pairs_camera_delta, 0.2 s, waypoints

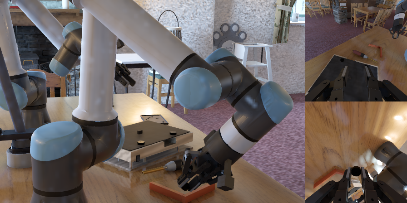R 87 181 1039, -57 66 48, -82 -39 -42, 22. L -89 -71 1541, 70 65 -29, -46 10 -88, 37. Camera 525, 2 -97 -22

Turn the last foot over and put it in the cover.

R: position x=-9 y=-53 z=+127 rotation rx=+2.4 ry=+3.6 rz=+23.9 grip=-22 | L: position x=+16 y=+16 z=-60 rotation rx=-2.2 ry=+5.8 rz=-12.6
